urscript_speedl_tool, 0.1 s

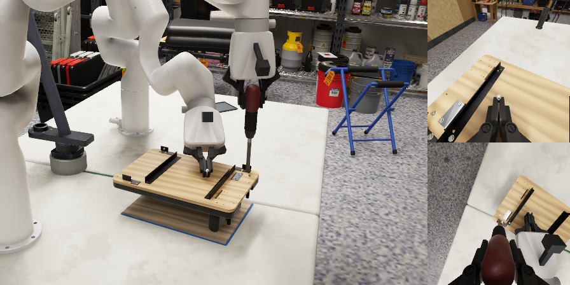R 104 318 987, 7 99 -10, -98 6 -17, 34. L 7 490 963, 11 59 -80, -99 1 -13, 2. Camera 610, 2 40 91, 100 -5 0

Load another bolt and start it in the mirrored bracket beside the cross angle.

speedl(in_tool([-0.004, 0.023, 0.002, 0.00, 0.00, 0.00]), a=5) # right
rq_move(255) # right
speedl(in_tool([0.000, 0.001, 0.000, 0.00, 0.00, 0.00]), a=5) # left
rq_move(255) # left
